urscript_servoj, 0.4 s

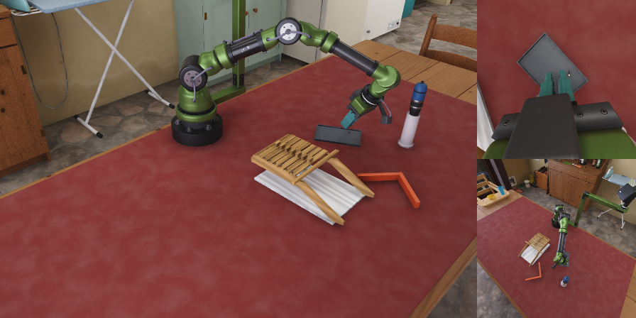R joints -45 59 -18 58 -5 111 172, 352 341 56, -47 0 -88, 3 100 -2, 13. Camera 985 -755 771, -59 56 -58, 69 73 1
servoj([-0.7929, 1.0304, -0.3188, 1.0104, -0.0925, 1.9352, 3.0006])
rq_move(219)

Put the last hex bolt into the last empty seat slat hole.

servoj([-0.8030, 1.1500, -0.3948, 0.8877, 0.0401, 2.0370, 3.0303])
